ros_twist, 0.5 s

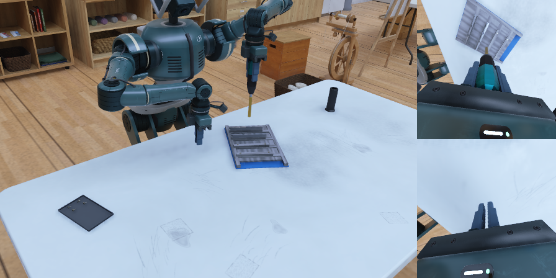R 375 -126 849, -4 -1 -100, 96 -27 -4, 7. L 406 92 1063, 1 0 -100, 96 -29 1, 34. Base. Camera 1356 -873 1575, -67 54 -50, 62 79 3

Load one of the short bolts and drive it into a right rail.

right_twist: {linear: {x: -0.012, y: -0.235, z: 0.002}, angular: {x: 0.00, y: 0.04, z: 0.26}}
right_gripper: {position: 0.009}
left_twist: {linear: {x: -0.039, y: -0.175, z: 0.024}, angular: {x: 0.00, y: -0.01, z: 0.31}}
left_gripper: {position: 0.000}
cmd_vel: {linear: {x: 0.000, y: 0.000}, angular: {z: 0.000}}
